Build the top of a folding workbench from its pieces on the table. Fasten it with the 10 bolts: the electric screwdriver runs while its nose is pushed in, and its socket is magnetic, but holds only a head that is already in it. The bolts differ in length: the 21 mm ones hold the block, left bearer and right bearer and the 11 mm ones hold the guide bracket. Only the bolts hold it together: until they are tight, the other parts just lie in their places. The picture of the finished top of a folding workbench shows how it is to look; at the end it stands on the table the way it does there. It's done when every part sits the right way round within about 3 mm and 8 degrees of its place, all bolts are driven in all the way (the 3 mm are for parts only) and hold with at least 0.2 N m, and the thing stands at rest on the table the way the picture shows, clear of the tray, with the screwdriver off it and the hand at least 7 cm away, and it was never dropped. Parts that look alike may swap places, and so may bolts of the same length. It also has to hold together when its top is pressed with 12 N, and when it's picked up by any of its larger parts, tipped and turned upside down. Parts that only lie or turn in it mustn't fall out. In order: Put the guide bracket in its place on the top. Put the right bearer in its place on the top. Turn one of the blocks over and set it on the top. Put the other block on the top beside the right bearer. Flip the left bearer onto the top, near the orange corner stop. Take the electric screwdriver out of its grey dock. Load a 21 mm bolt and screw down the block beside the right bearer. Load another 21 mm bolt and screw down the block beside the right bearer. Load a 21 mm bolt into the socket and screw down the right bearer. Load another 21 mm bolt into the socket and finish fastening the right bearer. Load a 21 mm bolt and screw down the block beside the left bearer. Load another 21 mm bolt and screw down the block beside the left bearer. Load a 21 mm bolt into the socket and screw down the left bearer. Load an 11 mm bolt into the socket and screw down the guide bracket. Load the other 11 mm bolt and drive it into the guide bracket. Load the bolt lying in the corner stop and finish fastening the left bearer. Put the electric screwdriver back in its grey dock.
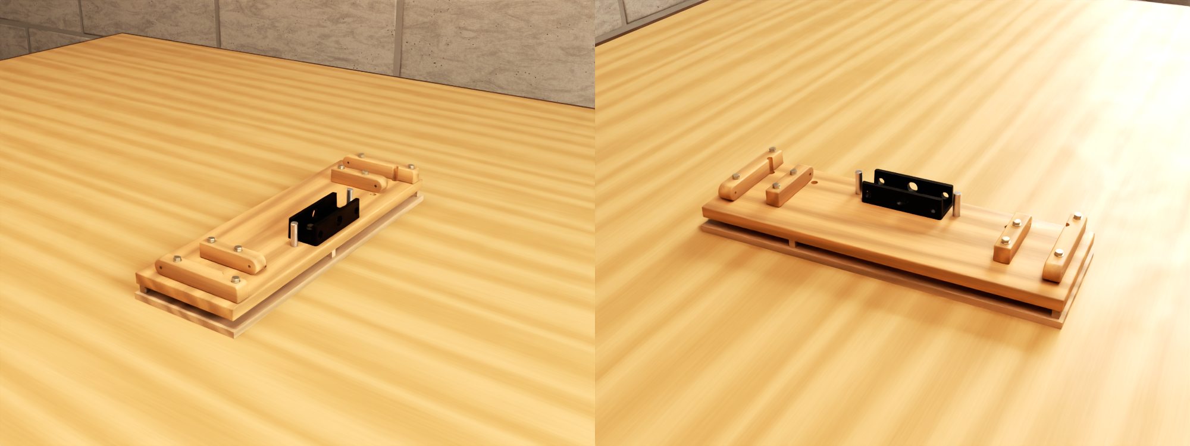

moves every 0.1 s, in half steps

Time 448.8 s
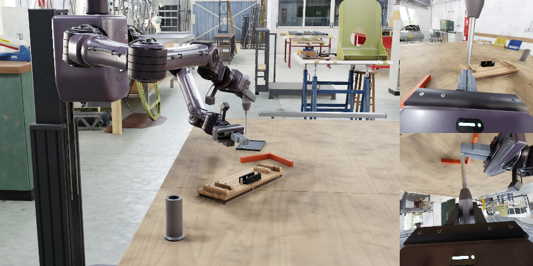C513 R541568673562554556433500574029e466527564 L538605669550510414414500450001e476547778

R506488487
R507492485 L498500499
R506494487
R502496492
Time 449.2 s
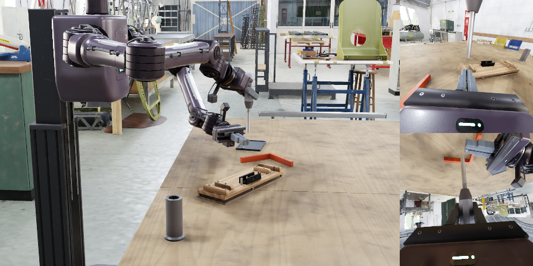C513 R543566670562554557433500574029e465527563 L538605669550510414414500450002e476547778

hold
hold
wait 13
R495500503
R491506510e506498506
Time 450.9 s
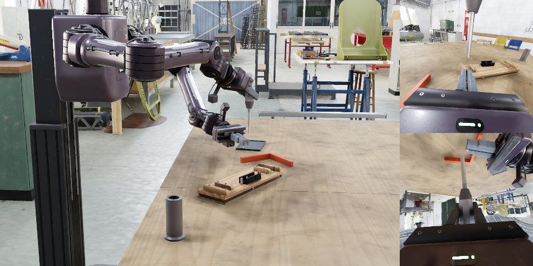C513 R543566670562554557433500574029e465527563 L538605669550510414414500450002e476547778

R487512515
R490512512
R494510506
hold
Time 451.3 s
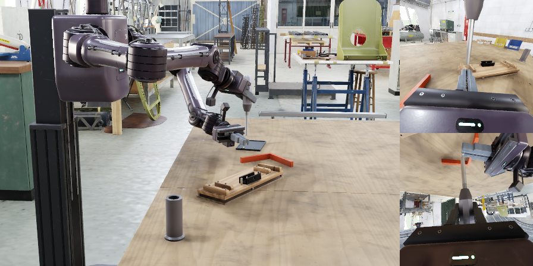C513 R541569673562554557433500574029e466527564 L538605669550510414414500450002e476547778

hold
L498496499
hold
hold
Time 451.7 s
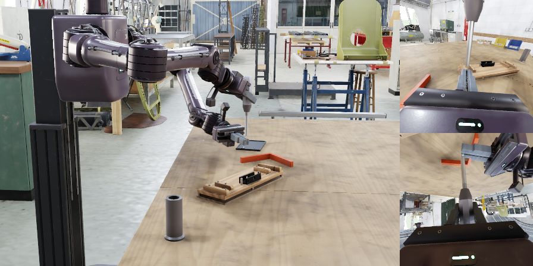C513 R541570673562554557433500574029e466528564 L538605669550510414414500450002e476547778

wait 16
R498498499
R498502499
R497506501
R497506501
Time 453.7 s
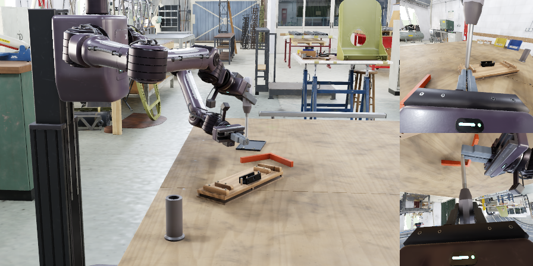C513 R541571673562554557433500574029e466528565 L538605669550510414414500450002e476547778

R496502499
R496500499
R498500499
R498500499
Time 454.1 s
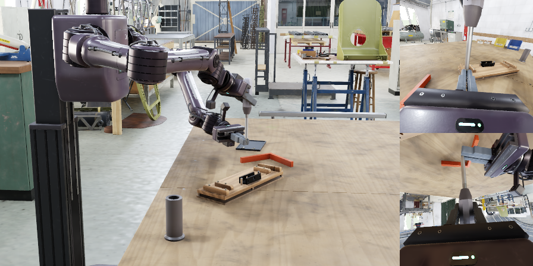C513 R541572673562554557433500574029e466529565 L538605669550510414414500450002e476547778

R498500499
R497500497
R497500497
hold
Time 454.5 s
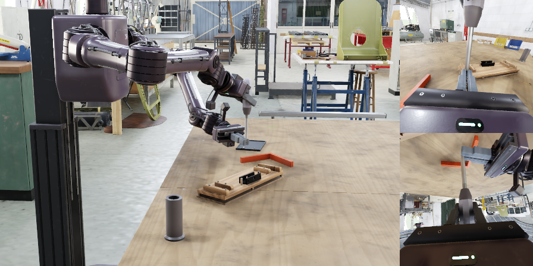C513 R541572673562554557433500574029e466529564 L538605669550510414414500450002e476547778

hold
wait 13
R499500497498510499500 L497496501501490498500
R499502496498524499500 L497496501501476498500
R500502494498534499500 L497496501498466499500
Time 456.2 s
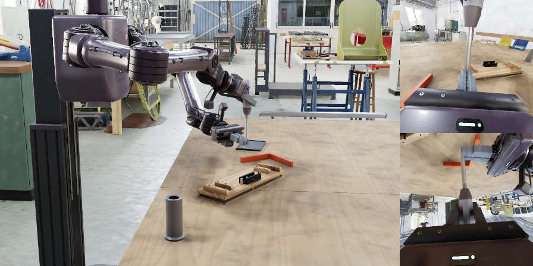C513 R542572672567554551439499580029e467529566 L538605669557511419418500442001e476548778

R500502494498536499500e526500531 L497496501498464499500
R499500496499524497500 L497496501498476499500
R498502499501504498500 L497496501498496499500
R497504501500486500500 L498498499501516498500
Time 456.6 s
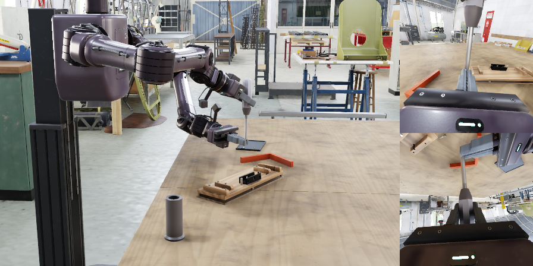C513 R542572672574554540453500588029e470529569 L538605670570510429429500429001e475552776

R497502503498472499500 L499494497499528497500
R495500503498464499500 L497494497498534499500
R495498503500464500500 L494494498500536500500
R492498504497464501500 L496496499500536500500
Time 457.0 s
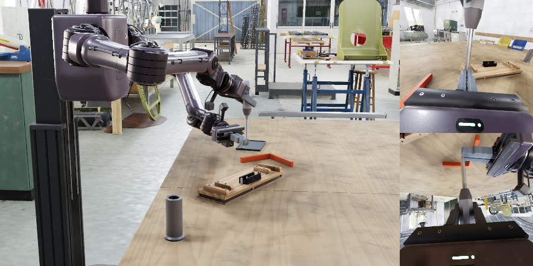C513 R541572673563554556433499575029e466529564 L538605669551510415414500449000e476547778

R492498504498464499500 L496496499498536499500
R492498504500466500500e499490497 L497496501498534499500
R493498502500470500500 L497496501500530500500
R496498501498484499500 L498496499500516500500
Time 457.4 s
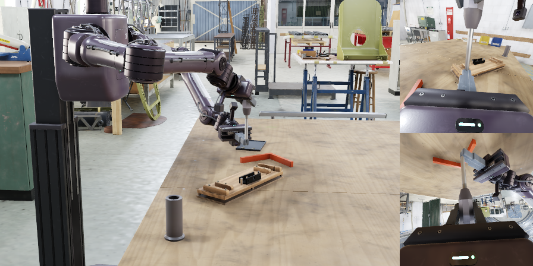C513 R541572674548554569418500557029e465528563 L538605670530510405405499470000e479545776

R498500499498500499500 L496498499500498500500
R500498500498516499500 L496496499501482498500
R500500500500530500500 L498496499501470498500e494506506
R501498498500532500500 L497498501498468499500
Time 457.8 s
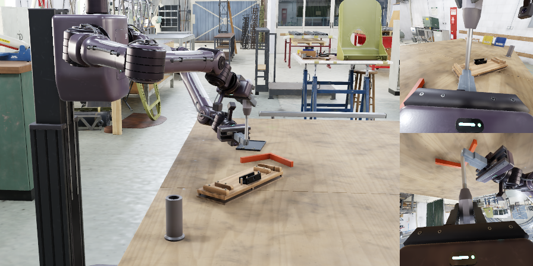C513 R541572673551555567421500561029e465528563 L538605669534510407406500466000e478545778

R501496498502528501500 L499496502498472499500
R501496498503520499500 L501496503500480500500
hold
hold
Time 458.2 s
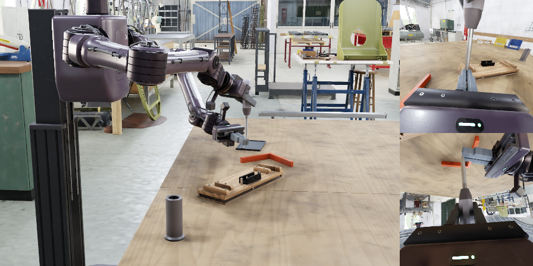C513 R541572673563554556433501574029e466529565 L538605670550510414414500449002e476547779

hold
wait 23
L498498499500500500514
L498498499500500500511
hold
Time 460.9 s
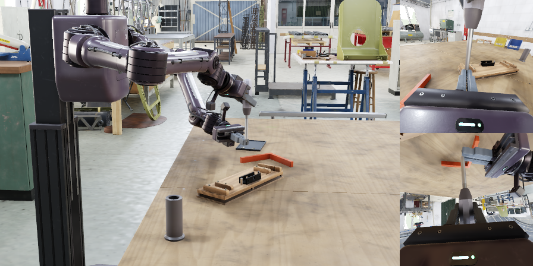C513 R541572673562554557433500574029e466529565 L538605670550510414414499450002e476547779

hold
hold
hold
L494500505
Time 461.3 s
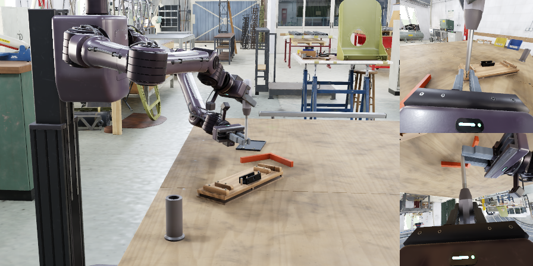C513 R541572673562554557433500574029e466529565 L538605670550510414414500450013e476547779

L486498517
R500496494 L481496534503500503500
R507494483e495490494 L483500554509498511500
R516494469 L490506568516498522500
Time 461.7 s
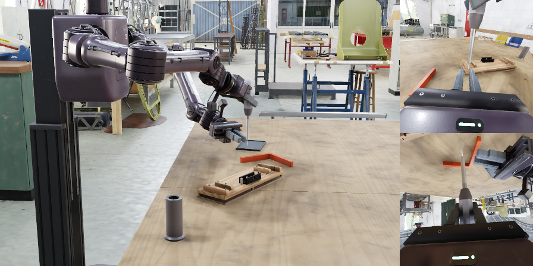C513 R542572671562554557433500574029e466528564 L536605677550515415414498449013e472543784

R524500455500498500500 L496510574529496536500
R528506444500496500500 L498510573538494545500
R533508435501496498500 L499512571542492548500
R532512437 L502514570541488550500
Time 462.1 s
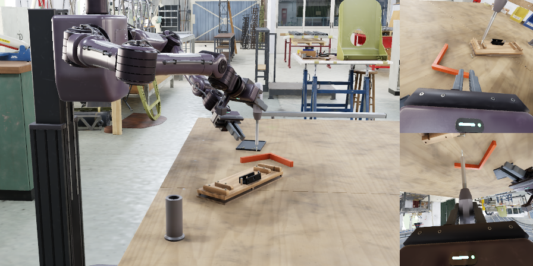C513 R550574658561554558431500572029e460528559 L536608696542556428421484441013e464529793

R526516449500498500500 L505514571543486549500e517452493
R517518465500498500500 L509514574546484548500
R510518480 L509516574547482546500
R504520489 L505516573547480544500
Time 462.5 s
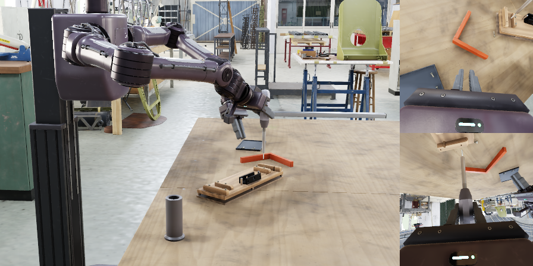C513 R554579651560554559430500572029e458529558 L537612712524587458436481426013e470520790

R499512496 L505514571548478540500e573462434
R498506499 L506518569550478536500
L507522567545480531500
L506526556535484523500
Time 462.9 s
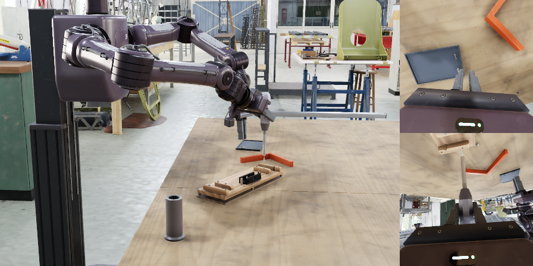C513 R554581651560554559430500572029e458531558 L539616727504600492452495412013e483514777

L502532540522490515500
L499532525513496506500
L498526512
R496496499 L497518503
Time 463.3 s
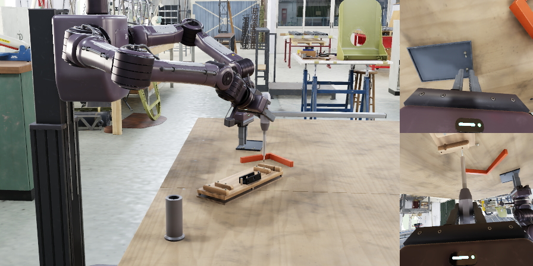C513 R554580651560554559430500572029e458531558 L540623732500600500455500411013e487516771

L498508499500500500500
hold
hold
hold
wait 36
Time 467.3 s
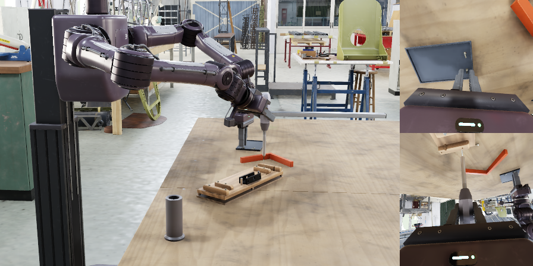C513 R554580651560554559430500572029e458531558 L540624732500600500455500411013e488517770

R498498499 L498502499500494500500
R500500500 L501506498500484500500
R500502500 L501506498500484500500
R500504500 L498504499500492500500
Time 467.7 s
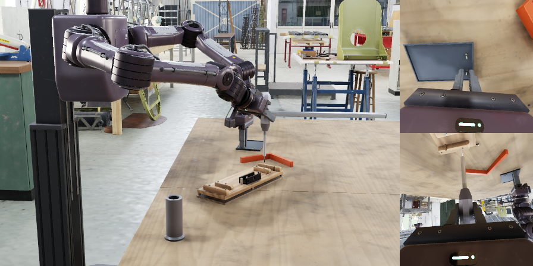C513 R554581651560554559430500572029e458531558 L540625731499600500463500407013e488518770

R498504499 L498502499500498500495
R496504499
R496502499
hold
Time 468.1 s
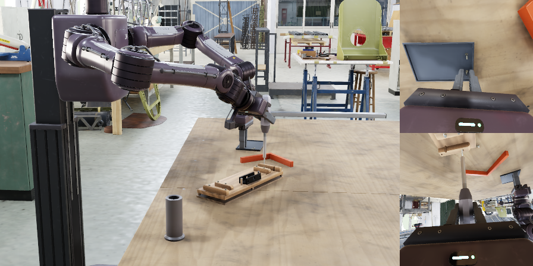C513 R554582651560554559430500572029e458532558 L540625731499600500463500407013e488518770

hold
L497500501
L497500501500500500497
hold
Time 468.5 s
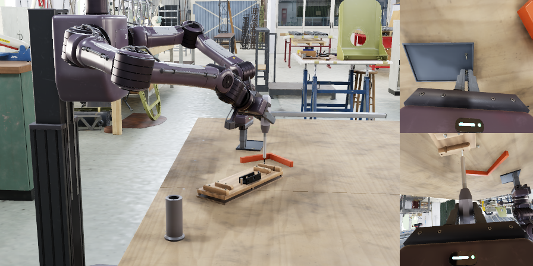C513 R554582651560554559430500572029e458532558 L540625731499600500463500407006e488518769

hold
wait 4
R498500499
hold
R496496501 L499500502
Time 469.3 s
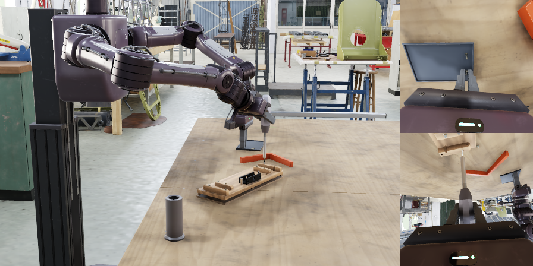C513 R554582651560554559430500572029e458532558 L540625731499600500463500407006e488518770

R495492503 L503500505
L504500508
R499496504 L504500508
R497498501
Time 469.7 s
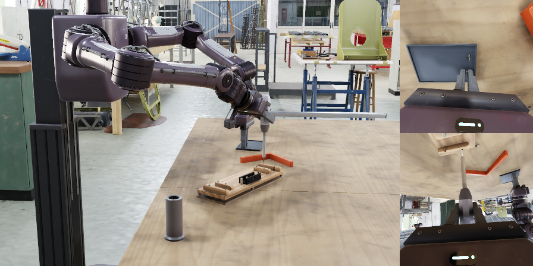C513 R554582651560554559430500572029e458532558 L541625733499600500464500407006e488518769

L500500500501500498507
hold
R496498501
hold
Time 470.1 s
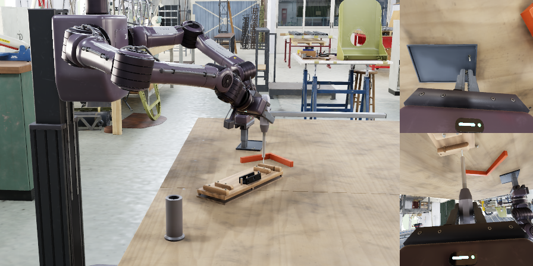C513 R553582651560554559430500572029e458532558 L542625733500600500464500407007e488518769

R498498499
hold
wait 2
R498498499
R498500499
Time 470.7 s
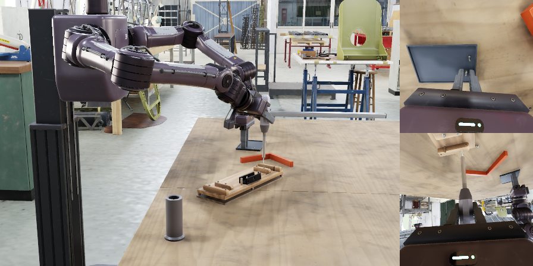C513 R554582651560554559430500572029e458532558 L542625733500600500464500407013e488518769

R496502501
hold
hold
hold
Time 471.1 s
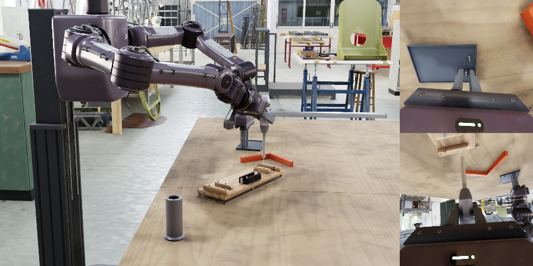C513 R554582651561554559430501572029e458532558 L542625733500600500464500407013e488518769

hold
hold
hold
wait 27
R498496499 L492498504500504500500
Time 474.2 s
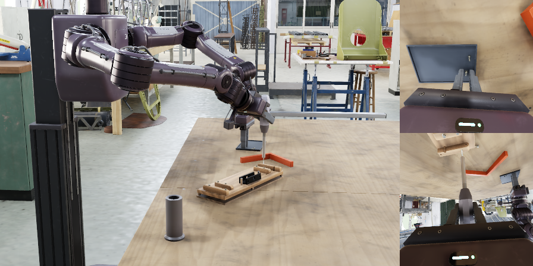C513 R553582651561554559430501572029e458532558 L541625733500600500463500407013e488518769

R498492499 L487498507500508500500
R497492501e505492504 L487500507500508500500
R497494501 L488500505500508500500
L491502501
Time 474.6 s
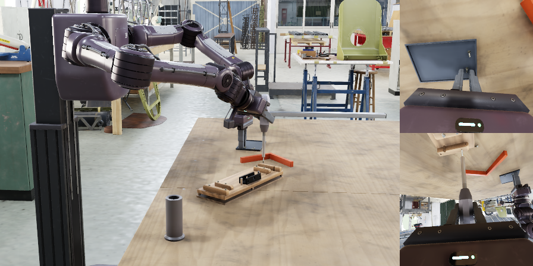C513 R553582651560554559430500572029e458531558 L539626734500600500458500409013e487517771

R498500499 L494506500
hold
L497502501
L497502501500500500494
R498498499
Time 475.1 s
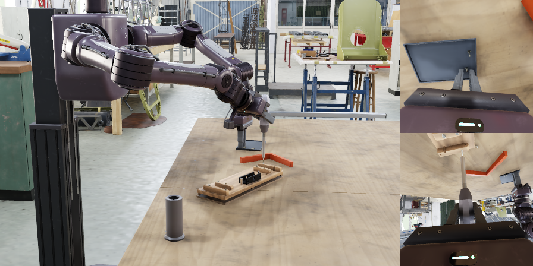C513 R553582651560554559430500572029e458531558 L539626734500600500457500409013e487518771

hold
hold
R497500501
hold
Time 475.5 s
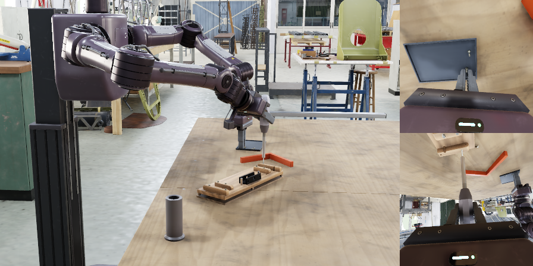C513 R553582651561554559430500572029e458531558 L539626734500600500457500409004e487518771

hold
R498502499
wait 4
R498500499 L500502500
R497496501 L503502499
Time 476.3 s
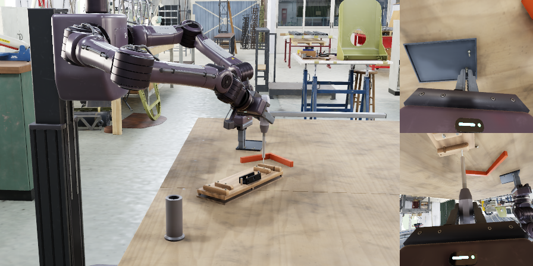C513 R553582651561554559430500572029e458531558 L539626734500600500457500409004e487518771

R499494502 L505502497
L506502495
R500496500
hold
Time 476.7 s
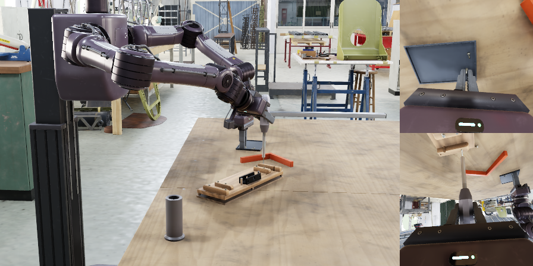C513 R554582651560554559430500572029e458531558 L540626733500600500458500409004e488518770

L500502500500500500495
hold
R498498499
hold
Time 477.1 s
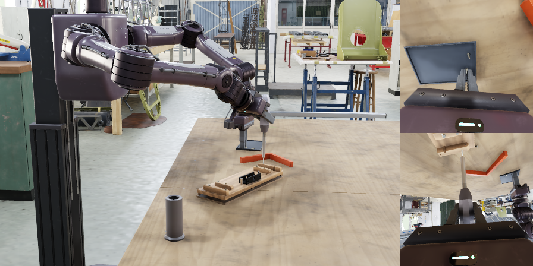C513 R554582651560554559430500572029e458531558 L540626733499600500457500409004e488518770

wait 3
R497498501
hold
R498500499
R498500499
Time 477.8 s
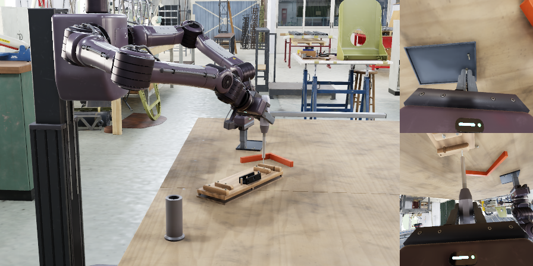C513 R554583651560554559430500572029e458531558 L541626733500600500457500410002e488518770

hold
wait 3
R498498499
R498506499
R498512499
